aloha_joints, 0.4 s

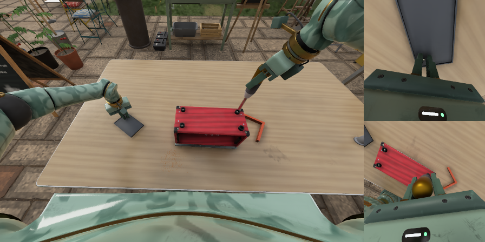R joints 93 63 -72 119 121 -101 49, 468 -242 322, 27 22 -94, 63 -78 0, 34. L joints 80 40 -105 67 -112 71 -141, 542 325 16, 0 0 -100, -49 87 0, 11. Torso joints 329. Base. Head 0 57. Camera 139 0 592, 54 0 -84, 0 -100 0
[1.394, 0.704, -1.830, 1.169, -1.963, 1.247, -2.462, 0.10, 1.625, 1.091, -1.250, 2.076, 2.110, -1.769, 0.849, 0.31, 0.329, 0.000, 0.000, 0.000, 0.000, 0.996]

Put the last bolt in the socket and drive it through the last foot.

[1.392, 0.700, -1.830, 1.162, -1.961, 1.246, -2.469, 0.07, 1.627, 1.091, -1.250, 2.075, 2.113, -1.770, 0.850, 0.22, 0.330, 0.000, 0.000, 0.000, 0.001, 0.996]
